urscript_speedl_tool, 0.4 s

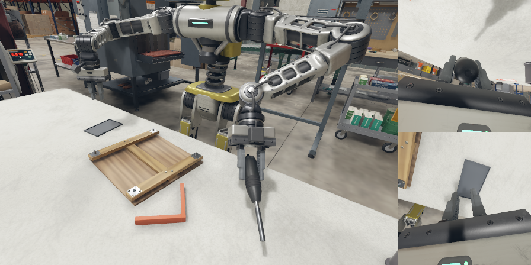R -421 309 846, 0 100 0, -100 0 0, 24. L 142 334 396, -2 76 -65, 100 7 6, 36. Base. Camera 481, 2 48 88, 100 -4 0

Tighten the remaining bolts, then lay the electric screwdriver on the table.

speedl(in_tool([0.000, 0.000, 0.000, 0.00, 0.00, 0.00]), a=5) # right
rq_move(200) # right
speedl(in_tool([0.014, 0.034, 0.157, -0.12, -0.63, 0.07]), a=5) # left
rq_move(197) # left
set_base([0.000, 0.000, 0.000])
